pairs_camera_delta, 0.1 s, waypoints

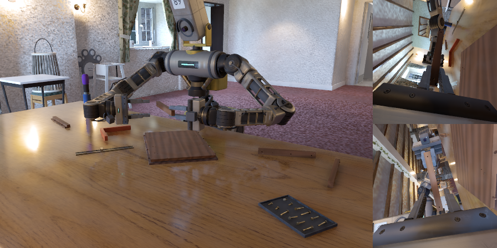R -154 -61 1240, 99 -4 12, 1 96 27, 44. L -50 -47 1181, -88 -12 45, 0 97 26, 19. Base. Camera 1151, 0 -97 -26

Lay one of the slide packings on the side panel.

R: position x=+7 y=+0 z=+0 rotation rx=+0.0 ry=-0.1 rz=+0.1 | L: position x=+0 y=+0 z=+0 rotation rx=+0.6 ry=-0.2 rz=-0.3 grip=-18 | base forward=+0 left=+0 turn_left=+0.0
